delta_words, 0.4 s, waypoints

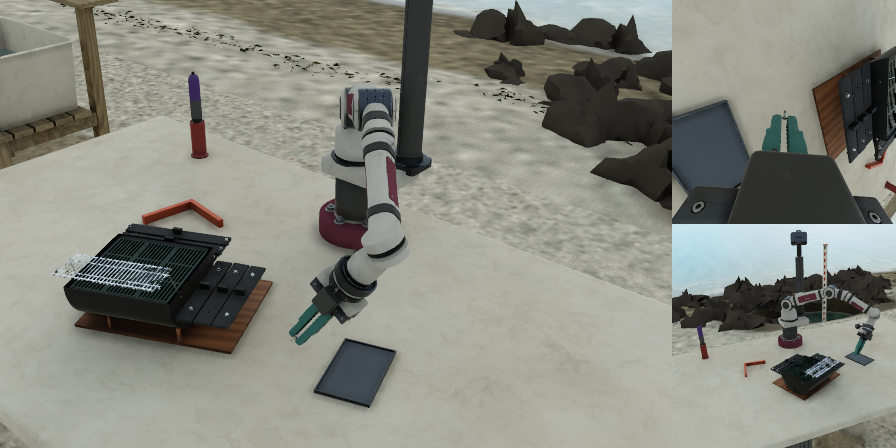R -48 755 990, -52 82 21, -63 -54 56, 6. Camera 839, 1 49 87, 100 -1 0

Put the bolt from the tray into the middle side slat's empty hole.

R left 40 up 18 away 19 tipaway 21 ccw 26 tipleft 6
